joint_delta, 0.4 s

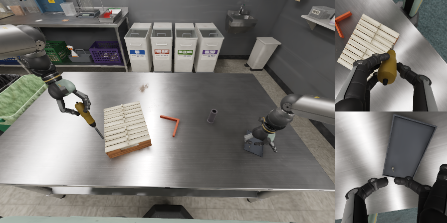R joints 97 64 -126 93 -60 2 -141, 483 -453 48, 0 1 -100, -19 -98 -1, 11, tips 0 -15 129, 23 102 129, 0 13 131, -23 103 129. L joints 121 48 -137 74 -81 48 62, 525 403 258, -21 -33 -92, -72 69 -8, 30, tips 0 19 144, 23 -12 144, 0 -29 146, -23 -14 145. Torso joints 738. Base. Camera 134 1 703, 66 1 -75, 2 -100 0

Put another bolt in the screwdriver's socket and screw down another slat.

R479497491485529492451501t500500500i500500501m500500500r500500500 L500499499498499502498485t500474488i500504499m500533487r500506497 B500500500
